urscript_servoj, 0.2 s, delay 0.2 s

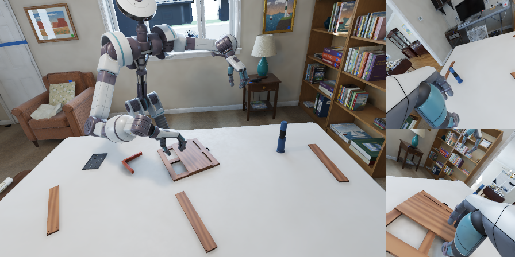R joints 32 35 -8 102 74 -82 -54, 622 -255 102, 5 12 -99, 32 94 14, 47, tips 21 25 153, 30 91 154, 6 91 154. L joints 84 62 -63 123 53 -80 57, 660 245 335, 0 0 -100, -100 1 0, 45, tips 21 -25 153, 30 -91 155, 6 -91 154. Torso joints 515. Base. Camera 1423 -792 760, -66 57 -49, 68 72 -9
servoj([0.5561, 0.6097, -0.1418, 1.7800, 1.2984, -1.4301, -0.9338]) # right
rq_move(155) # right
set_thumb([0.021, 0.025, 0.153]) # right
set_index([0.030, 0.091, 0.154]) # right
set_middle([0.006, 0.091, 0.154]) # right
servoj([1.4726, 1.0766, -1.1034, 2.1448, 0.9230, -1.4006, 0.9978]) # left
rq_move(158) # left
set_thumb([0.021, -0.025, 0.153]) # left
set_index([0.030, -0.091, 0.155]) # left
set_middle([0.006, -0.091, 0.154]) # left
set_torso([0.515])
set_base([0.000, 0.000, 0.0000])

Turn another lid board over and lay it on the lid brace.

servoj([0.6041, 0.6934, -0.0696, 1.6797, 1.3967, -1.5173, -1.0254]) # right
rq_move(156) # right
set_thumb([0.021, 0.026, 0.153]) # right
set_index([0.030, 0.092, 0.154]) # right
set_middle([0.006, 0.092, 0.154]) # right
servoj([1.4744, 1.0763, -1.1026, 2.1451, 0.9237, -1.4024, 0.9975]) # left
rq_move(157) # left
